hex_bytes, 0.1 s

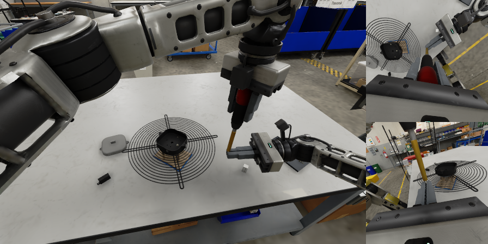R 142 374 301, -99 11 0, 0 0 100, 2. L 133 219 300, 0 100 1, 64 1 -77, 35. Base. Head 0 40. Camera 1259, 0 64 77, 100 0 0

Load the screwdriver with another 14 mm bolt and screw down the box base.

8027F4800800800800FFF800800800800800800C69800800800800800
